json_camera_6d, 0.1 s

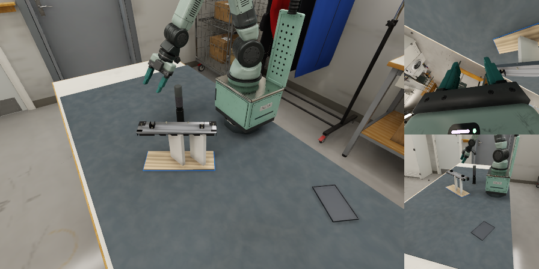R -209 -207 928, -49 77 39, 83 55 -4, 56. Camera 1482, 0 -76 -65
{"arm": {"position": [-0.209, -0.207, 0.928], "rotation": [0.249, -0.308, 0.918, 0.832, 0.553, -0.041], "gripper": 0.056}}

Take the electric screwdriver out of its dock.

{"arm": {"position": [-0.204, -0.215, 0.937], "rotation": [0.476, -0.225, 0.850, 0.741, 0.623, -0.250], "gripper": 0.056}}
